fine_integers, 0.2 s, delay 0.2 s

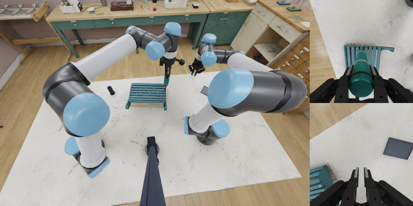R 518 -400 200, 1 0 -100, -46 -89 -1, 12. L 433 -149 307, 0 0 -100, -99 14 0, 39. Camera -94 -7 847, 49 -6 -87, -11 -99 0
51829,-40012,20018,-30491,7385,-106,1225,43308,-14940,30691,-20548,23725,-33,3875

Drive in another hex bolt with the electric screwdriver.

51822,-40015,20022,-30492,7379,-106,1225,43324,-14944,30490,-20544,23723,-2,2876
